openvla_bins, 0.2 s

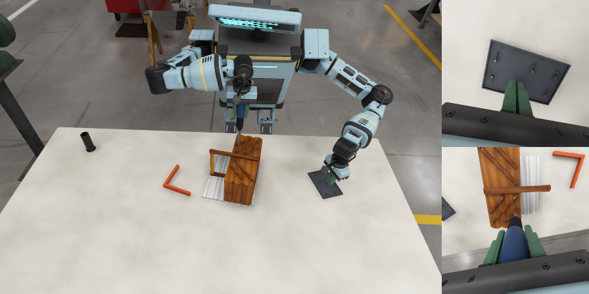R 78 -128 1158, 0 70 71, -100 -3 4, 34. L 487 151 1292, 0 70 71, -32 -67 66, 2. Base. Camera 1823, 0 -70 -71

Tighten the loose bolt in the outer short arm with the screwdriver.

133 121 123 128 128 128 1 128 128 128 128 128 128 0 128 128 128
